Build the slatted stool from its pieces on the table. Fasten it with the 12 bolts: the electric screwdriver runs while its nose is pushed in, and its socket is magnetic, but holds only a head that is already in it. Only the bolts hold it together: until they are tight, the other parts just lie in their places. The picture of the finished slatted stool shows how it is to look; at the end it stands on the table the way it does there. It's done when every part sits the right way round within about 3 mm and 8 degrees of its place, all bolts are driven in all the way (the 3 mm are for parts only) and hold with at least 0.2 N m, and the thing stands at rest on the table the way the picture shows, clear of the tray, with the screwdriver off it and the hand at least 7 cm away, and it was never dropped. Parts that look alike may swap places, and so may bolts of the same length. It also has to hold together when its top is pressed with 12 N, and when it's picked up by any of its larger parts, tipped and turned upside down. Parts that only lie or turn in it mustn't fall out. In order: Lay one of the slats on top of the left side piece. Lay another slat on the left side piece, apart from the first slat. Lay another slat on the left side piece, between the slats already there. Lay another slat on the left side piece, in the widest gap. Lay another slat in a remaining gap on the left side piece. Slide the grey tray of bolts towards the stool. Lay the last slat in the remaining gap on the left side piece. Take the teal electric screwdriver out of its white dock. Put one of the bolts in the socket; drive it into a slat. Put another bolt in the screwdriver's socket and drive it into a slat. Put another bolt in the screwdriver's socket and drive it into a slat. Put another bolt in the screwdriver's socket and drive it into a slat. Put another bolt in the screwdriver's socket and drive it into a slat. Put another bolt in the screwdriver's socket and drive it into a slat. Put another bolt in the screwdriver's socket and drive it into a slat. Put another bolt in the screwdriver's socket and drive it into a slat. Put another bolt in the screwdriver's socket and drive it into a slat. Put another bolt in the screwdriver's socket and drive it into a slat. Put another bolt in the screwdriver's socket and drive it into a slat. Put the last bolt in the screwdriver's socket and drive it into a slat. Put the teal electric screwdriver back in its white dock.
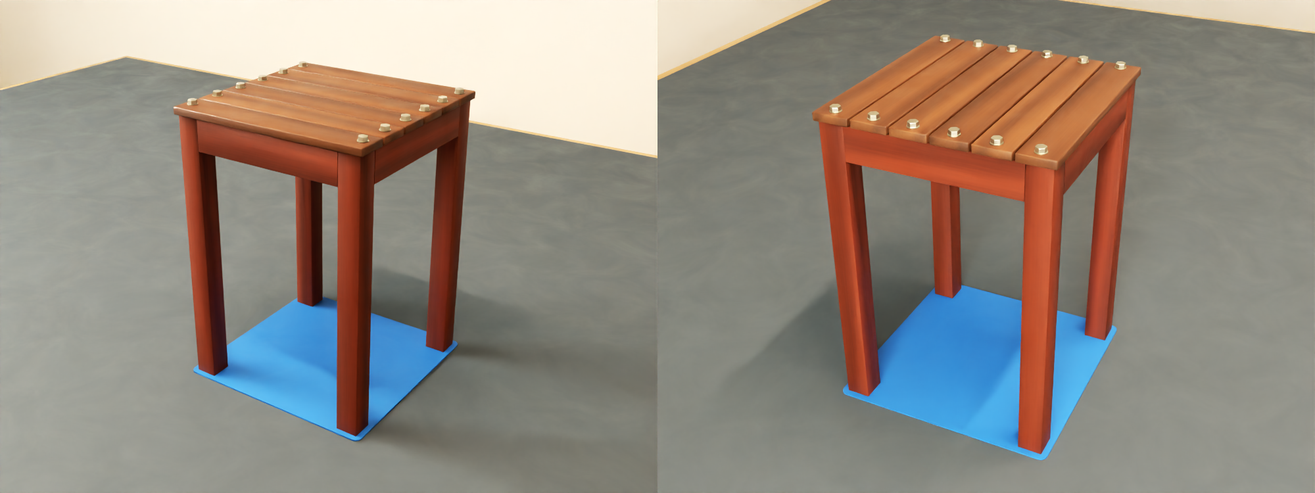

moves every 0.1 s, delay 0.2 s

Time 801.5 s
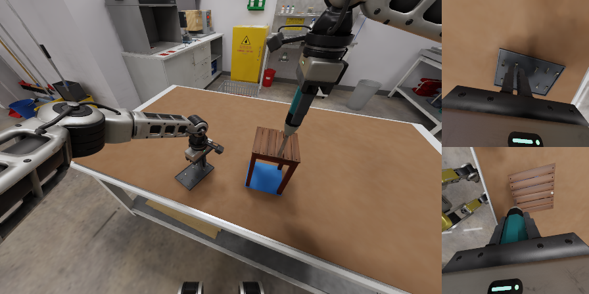C544 R544548326499600500527501596034e603512288 L480627351500600500439500420009e432541306 E500544

hold
hold
hold
hold
hold
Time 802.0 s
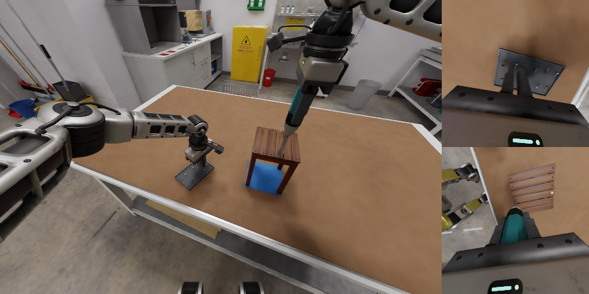C544 R544548327499600499527501596034e602512288 L479627351500600500439500420009e432541306 E500544

hold
hold
hold
hold
hold
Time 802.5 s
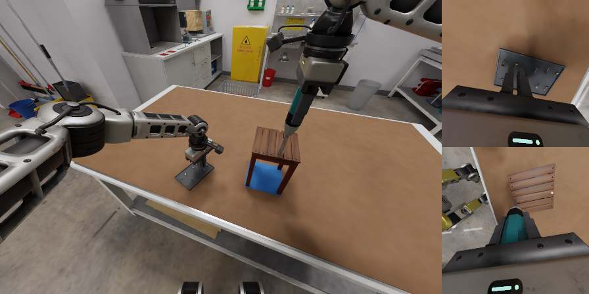C544 R544548327499600499527501596034e603512288 L480627351500600500439500420009e432541306 E500544

hold
hold
hold
hold
hold
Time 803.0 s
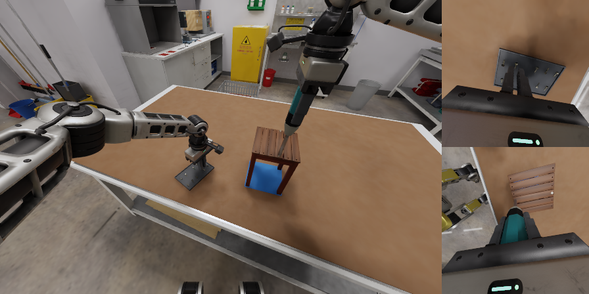C544 R544548327499600499527501596034e603512288 L479627351500600500439500420009e432541306 E500544

R500502500
R500499500
R501496500
hold
hold
